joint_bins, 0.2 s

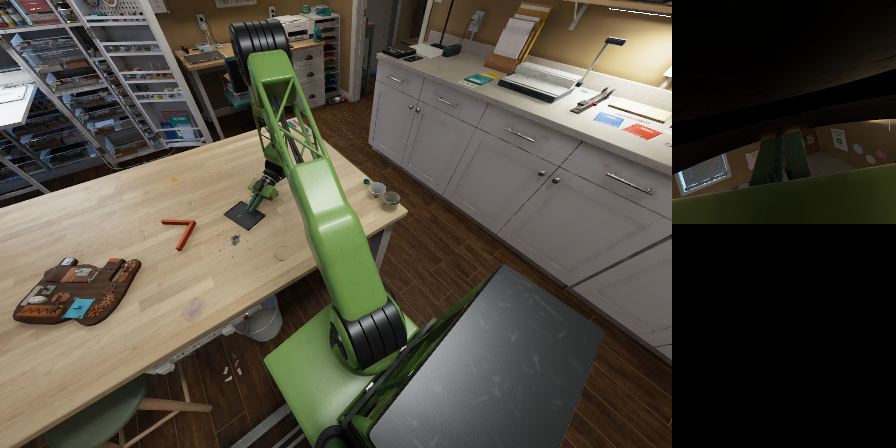R joints 15 54 112 52 77 12, 704 17 14, -31 87 -37, -94 -34 0, 6. Torso joints 555. Base. Camera -2 145 710, 48 -41 -78, -65 -76 0

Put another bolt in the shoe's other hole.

128 123 129 127 131 131 0 128 128 128 128
